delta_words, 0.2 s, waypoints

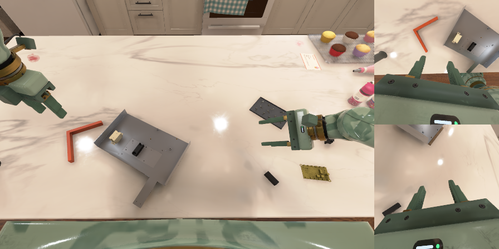R 249 483 270, -73 64 25, -8 -44 89, 58. L -353 357 266, 0 100 0, 97 0 -25, 54. Base. Head 0 58. Camera 601, 0 85 53, 100 0 0

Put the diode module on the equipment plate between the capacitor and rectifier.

R right 4 down 1 near 13 tipaway 12 ccw 18 tipright 5 L right 0 tipaway 0 B500500500
